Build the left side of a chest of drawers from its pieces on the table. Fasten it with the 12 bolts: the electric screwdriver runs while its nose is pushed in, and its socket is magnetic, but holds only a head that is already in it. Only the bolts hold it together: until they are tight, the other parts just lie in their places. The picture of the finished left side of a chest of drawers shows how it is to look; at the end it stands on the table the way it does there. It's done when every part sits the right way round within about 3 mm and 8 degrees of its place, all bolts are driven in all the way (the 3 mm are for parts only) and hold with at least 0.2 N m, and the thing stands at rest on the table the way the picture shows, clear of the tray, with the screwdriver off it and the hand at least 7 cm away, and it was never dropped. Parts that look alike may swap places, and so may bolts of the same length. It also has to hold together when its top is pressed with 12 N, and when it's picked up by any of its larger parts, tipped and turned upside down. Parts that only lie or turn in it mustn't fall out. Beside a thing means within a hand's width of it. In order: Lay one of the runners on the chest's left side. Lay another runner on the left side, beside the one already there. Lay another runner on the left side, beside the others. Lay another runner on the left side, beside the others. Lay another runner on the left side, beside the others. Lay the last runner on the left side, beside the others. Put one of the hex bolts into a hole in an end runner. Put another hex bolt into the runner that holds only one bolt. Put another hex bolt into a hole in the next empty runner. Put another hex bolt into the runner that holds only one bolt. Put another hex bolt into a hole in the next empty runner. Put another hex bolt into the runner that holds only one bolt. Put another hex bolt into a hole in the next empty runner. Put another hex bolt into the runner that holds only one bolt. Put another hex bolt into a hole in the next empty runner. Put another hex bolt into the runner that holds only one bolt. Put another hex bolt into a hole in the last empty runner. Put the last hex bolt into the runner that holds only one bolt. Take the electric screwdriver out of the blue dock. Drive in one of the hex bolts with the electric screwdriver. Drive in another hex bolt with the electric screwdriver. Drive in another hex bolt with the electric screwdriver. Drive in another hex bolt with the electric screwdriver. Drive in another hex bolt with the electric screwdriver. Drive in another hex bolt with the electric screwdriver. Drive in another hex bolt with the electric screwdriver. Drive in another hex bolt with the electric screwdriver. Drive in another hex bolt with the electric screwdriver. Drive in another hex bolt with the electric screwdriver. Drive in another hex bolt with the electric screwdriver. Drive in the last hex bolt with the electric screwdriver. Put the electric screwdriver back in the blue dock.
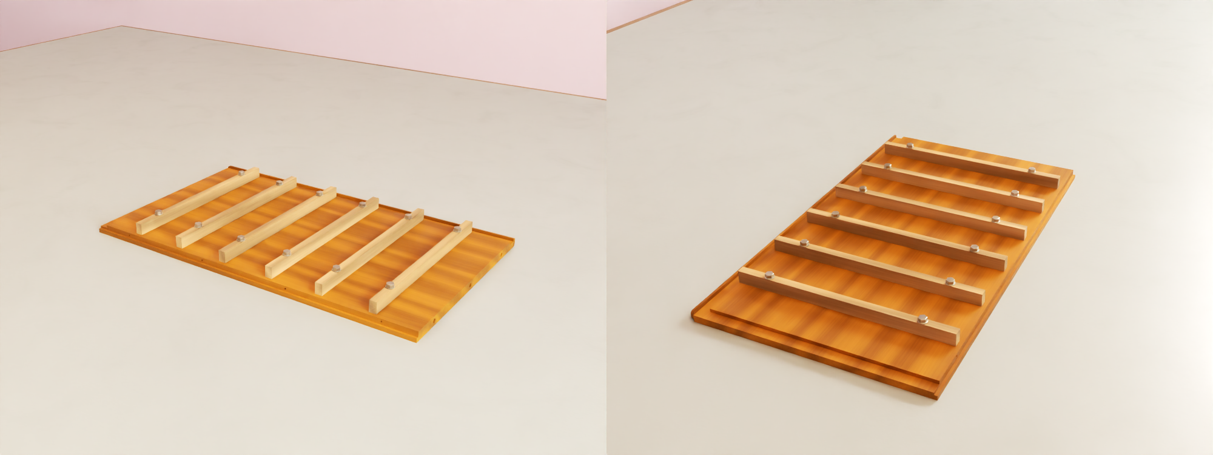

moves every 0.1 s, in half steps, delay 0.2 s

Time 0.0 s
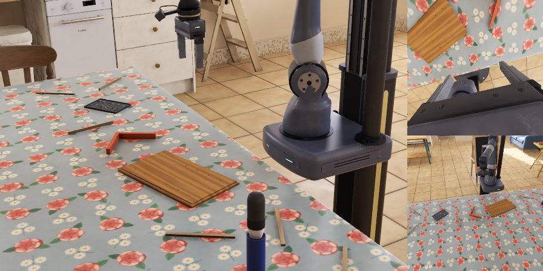C523 R485624680500600500456500590110e566543672

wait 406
R503500495
R508502486501498498496
R516508469501492496500
R525512451499488496491
R536518433500486494500
R544524419500482492496
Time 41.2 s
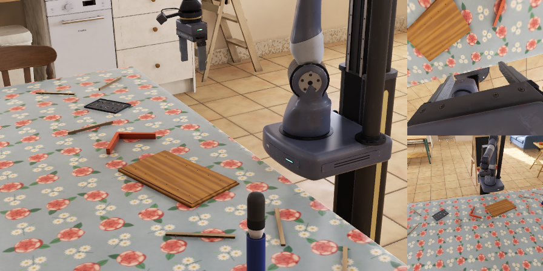C523 R487625675502600501453500588102e567543671

R546528413500478492500
R548530411503476490495
R548530411503474490500
R544530410503474490496
R544528410503474490500
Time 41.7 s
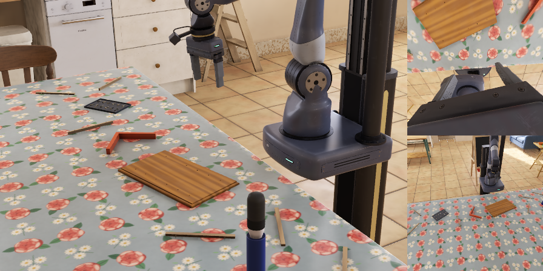C523 R499633652509600504437503577092e570543671

R546528413504472493495
R547528415504472493500
R548528411506474493496
R546528411505476495500
R544528410505476495495
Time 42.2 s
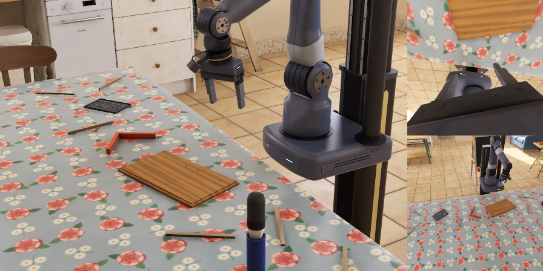C523 R511640628514598512419505559079e564544667

R544526412503476497500
R542526412502478499496
R542528410502480499500
R544530410502482499495
R546528413502486501500
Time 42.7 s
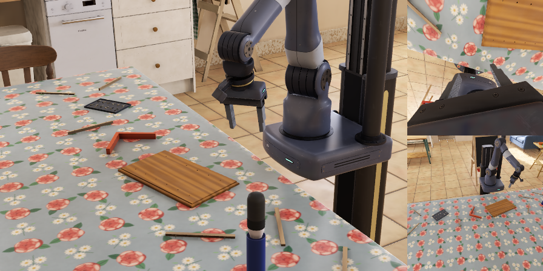C523 R523648603513597520408504540070e557546653

R546528411499488502496
R546530411497488503500
R544530410497488503495
R542526410495490503500
R542526412493494502496
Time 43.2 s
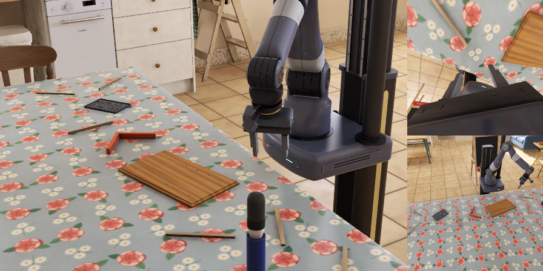C523 R536656579508597523404501527057e556553634

R542528412493494504500
R542530410493496504495
R544530410491496504500
R544530410489498503496
R546528413489500501500
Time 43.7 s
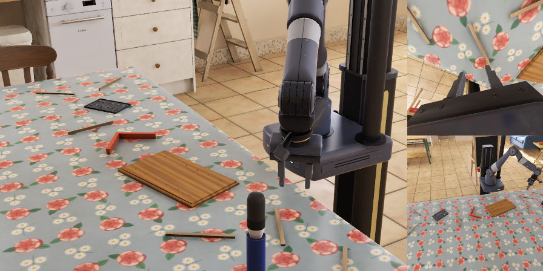C523 R547664554503598519402499521047e559563616

R548528411489500501495
R548528413487500503500
R550528414485500502497
R546528421485502500500
R539532432487502501500
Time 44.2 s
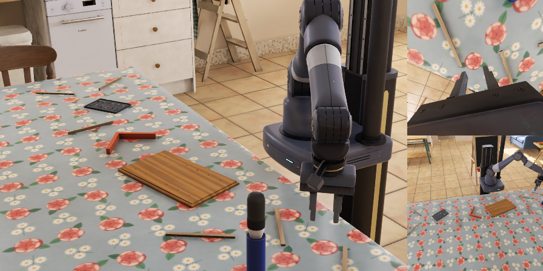C523 R560672529500600509402498521035e565576602

R528534447490502499500
R518534463492502500500
R507528481
R502518494498500499503
R500508500
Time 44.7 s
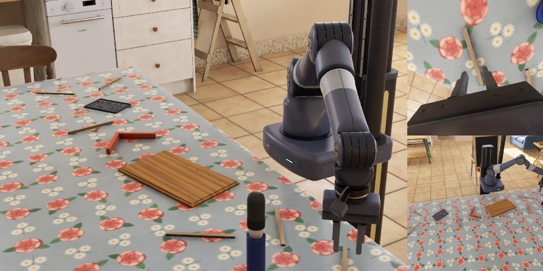C523 R568681514500600501402500522035e569589592

R499502502
R499500502498500499496
R499498502
R499498502500500500500
R499498502
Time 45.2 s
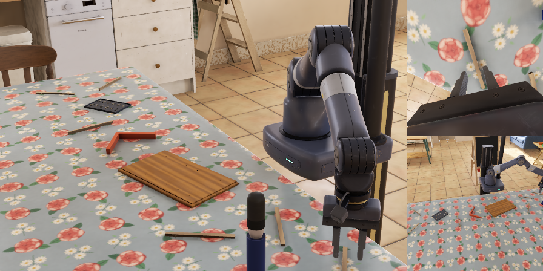C523 R568683513500600500402500522034e569590591

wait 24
R499500502500500500496
R497506497
R493516494500500500489
R493524494
R495528495
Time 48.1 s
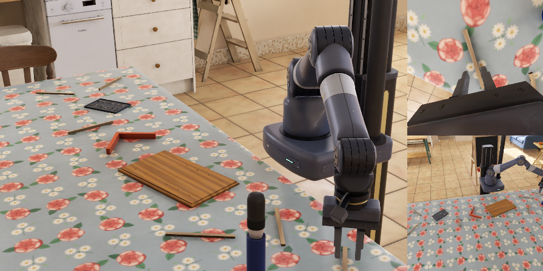C523 R568684513500600500402500522030e569591591

R497522497
R498514499
hold
R499502502499500502478
hold
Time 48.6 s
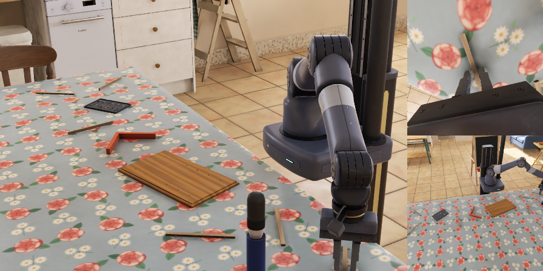C523 R567690512500600500402500522023e569596589

hold
hold
hold
hold
hold
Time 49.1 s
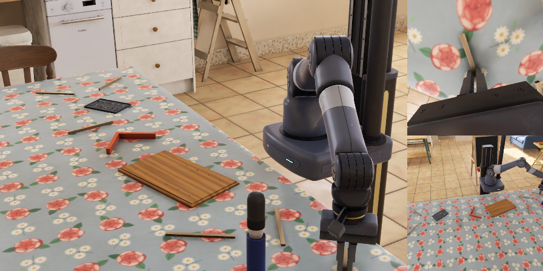C523 R567691512499600500402499522008e569596589

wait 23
R499494502
R499486502
R499474504
R498460506
R493448513502500501500
R483448526505502503500
R470458542508504508500
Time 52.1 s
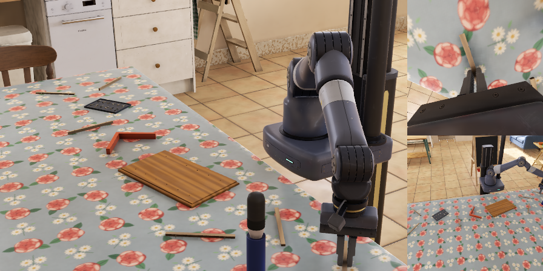C523 R567686512499600500402499522008e569593590

R456472559511506513500
R446484573512508516500
R439492581514508516500
R436494585516508517500
R434496584516508517500
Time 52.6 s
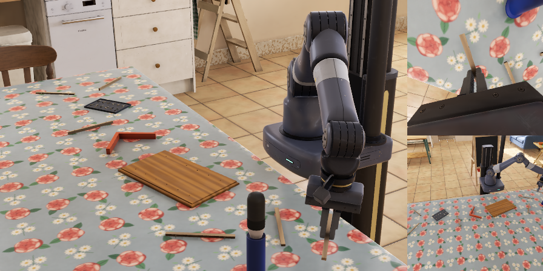C523 R557676525491599508404489526008e567582597

R435496582514506516500
R434496584514506516500
R436496585514508516500
R437496583514508516500
R439496583514508516500
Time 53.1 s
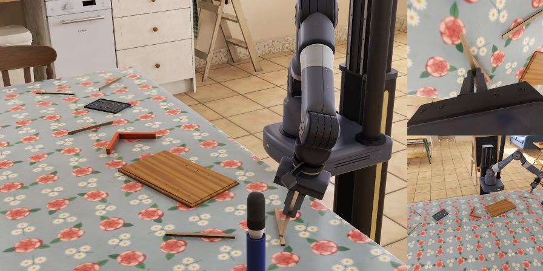C523 R540675547477595522409471529008e562573605

R436496585514508516500
R436496585515508514500
R436494585513510514500
R438494585513510514500
R436494586513510514500
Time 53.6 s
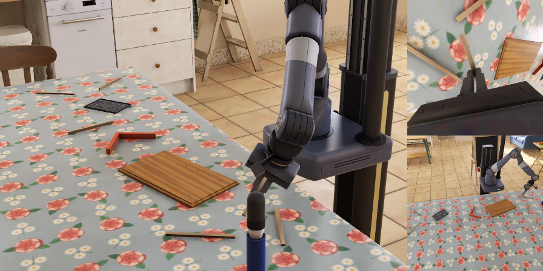C523 R523675570467587537416455531008e557568611

R434494586513510514500
R434494586511510513500
R437494583511510511500
R437494583511512511500
R436496586510514511500
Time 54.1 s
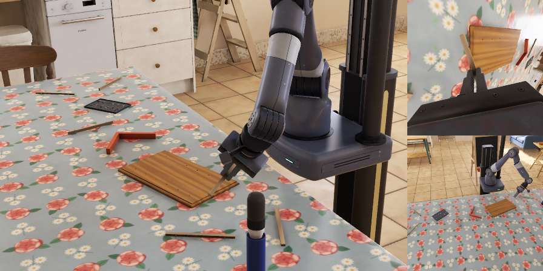C523 R505673594461578550426442533008e549564617

R436498585510514511500
R436496585509514513500
R436496585507514512500
R437496583507514512500
R435496582507514512500
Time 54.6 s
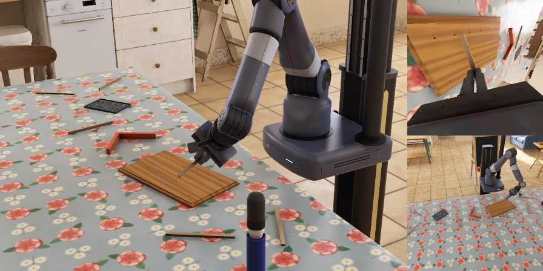C523 R488672617461568562437431536008e539564623

R435496582507516512500
R436496585505516512500
R436496586505514512500
R434496586505514514500
R435494582505514514500
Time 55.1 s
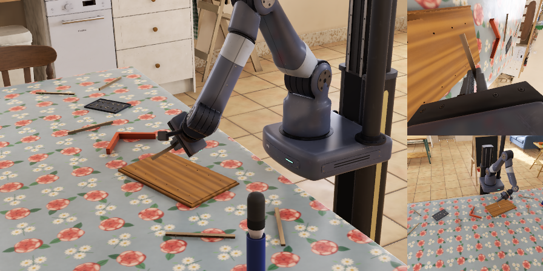C523 R471672640464560571450423540008e527566630

R437492583505514514500
R436492585504514516500
R436494585506514516500
R437498583506512516500
R435498580506510516500
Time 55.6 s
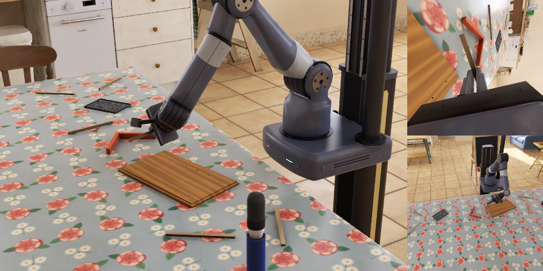C523 R453670663467553578465416542008e515570640

R438500577504510516500
R447508567504508516500
R460518551503506511500
R475530533502504507500
R487538517501502504500
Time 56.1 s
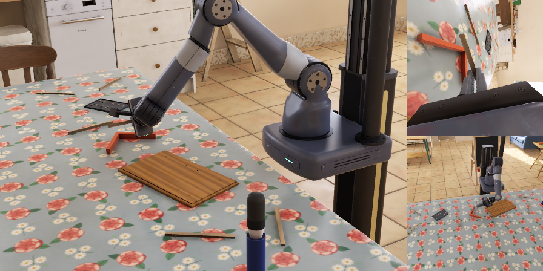C523 R437671684469544584482410540008e503577650

R496540507
R498534501
R500524500
R502514499
hold
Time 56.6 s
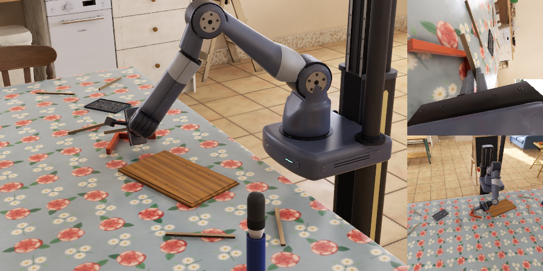C523 R433680689469542585486409539008e497585651

hold
hold
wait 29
R503504503
R505508505
R505510505
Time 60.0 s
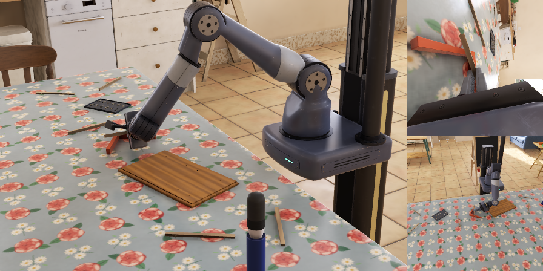C523 R433682689469542585486409540008e496587651

R503508503
R501506502
R501502502499500502514
R502500501499500502512
R502498501
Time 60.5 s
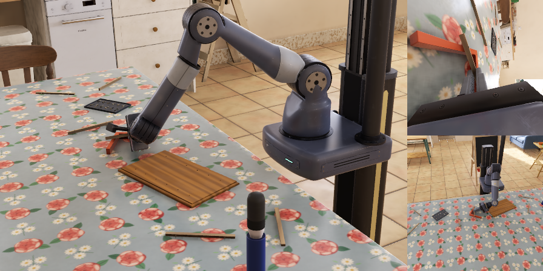C523 R434685690469542585486409540008e495588651

hold
hold
hold
R502500501498500499500
R502500501493500496500
R502498501485500494500
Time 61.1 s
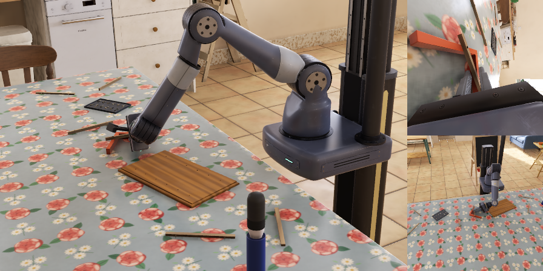C523 R434685690469542585486409540020e495588651

R502498501475500491500
R502498501468500489500
R502498501464500486500
R500500500464500486500
R500500500464500486500
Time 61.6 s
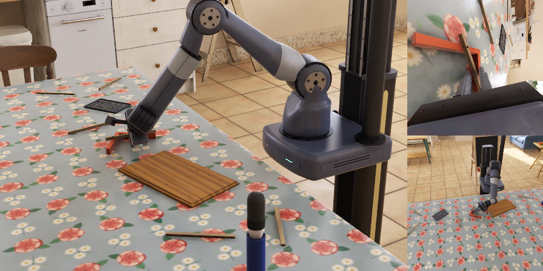C523 R434685690472558577481419555020e498582655

R502500501464500486500
R502498501466500489500
R502500499466500489500
R502500499464500486500
R502500501464500486500
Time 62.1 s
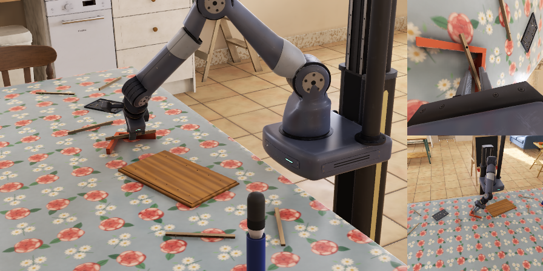C523 R434685690481583553472444578020e503574664

R502498501464500486500
R502498499464500486500
R501500498464500488500
R501500498466500489500
R502500501474500489500
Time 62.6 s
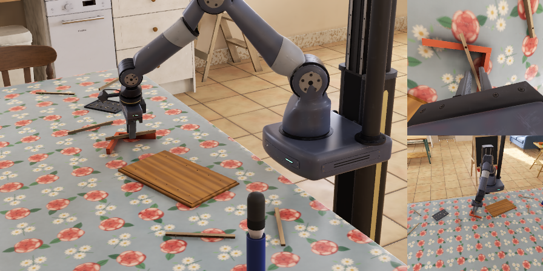C523 R434685689492597522467476591020e503573674

R502500501481500493500
R502500499488500497500
R502498499
R502498501
hold
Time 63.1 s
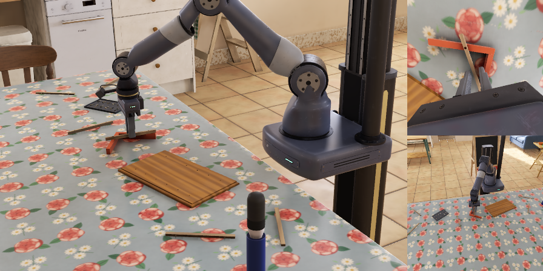C523 R434685689499600500466499594020e502575680

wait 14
R502498501500500500480
hold
hold
hold
hold
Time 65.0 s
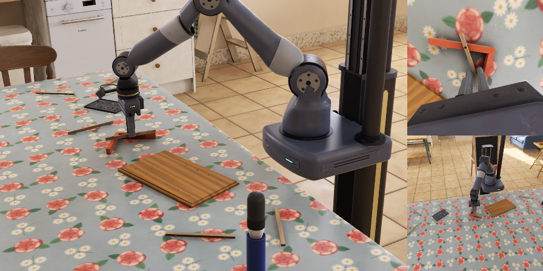C523 R435685689499600500466500594009e502575680

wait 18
R500490500
R502480499
R506468493
R512460487501500498500
R525462469499498496500
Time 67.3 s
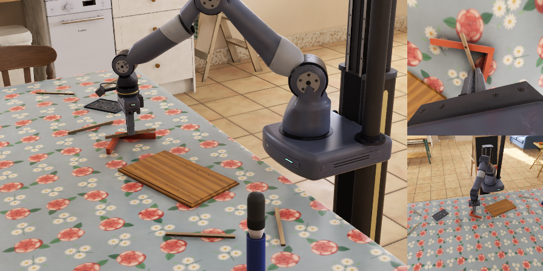C523 R435683689499600500466500594005e503574680

R536470451499496496500
R548482436501496496500
R555494426499494496500
R559500418499492496500
R559502418501492496500
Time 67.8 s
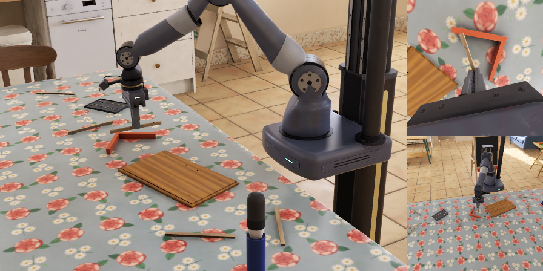C523 R442675679502600501464500593005e509567675

R561502417501490496500
R563500417499490498500
R562500415499490498500
R560498414500488500500
R561500417500486500500
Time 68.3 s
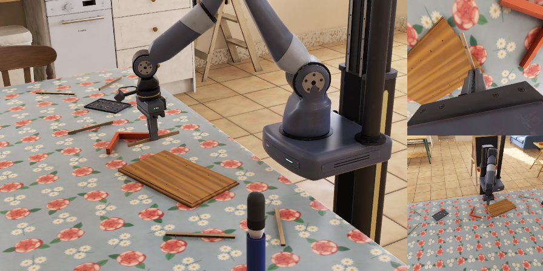C523 R458676656505600501457501590005e517561664

R563500419500486500500
R561502419498486499500
R561500419498484501500
R562500421498484501500
R562500421497484503500
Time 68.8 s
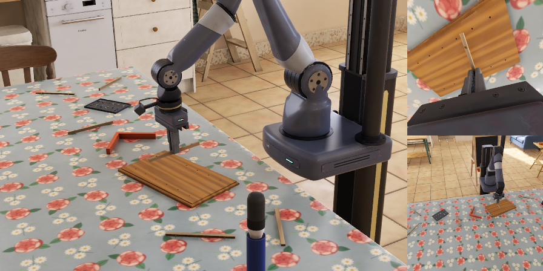C523 R474676632504600502446500584005e526557653

R558504422497484503500
R552508429497484503500
R540516444498488501500
R529524460498492501500
R514530479498496501500
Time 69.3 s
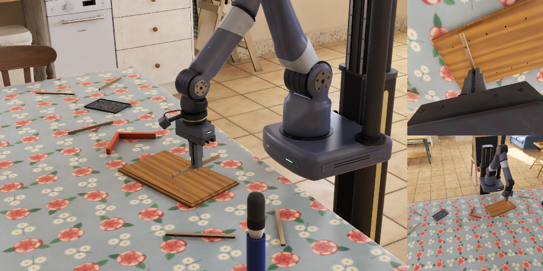C523 R489677610501600501433499575005e534556644

R504532491
R501526498
R500514500
R501506502
hold
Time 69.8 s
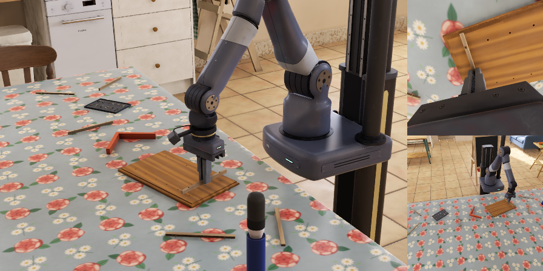C523 R493685604500600500431500572005e532559638

hold
hold
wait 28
R501502502
R501510502498498499500
R501512502
